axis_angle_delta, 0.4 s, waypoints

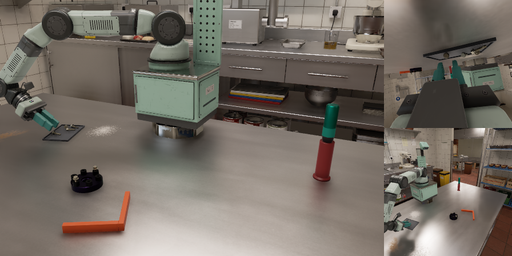R 252 -386 42, -13 81 -58, -99 -16 0, 22. Camera 1083 569 480, -84 -40 -36, -42 91 0

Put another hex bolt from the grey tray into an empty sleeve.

position: 0.0 0.1 -2.3; rotation: 0.15 0.07 0.99 3.3
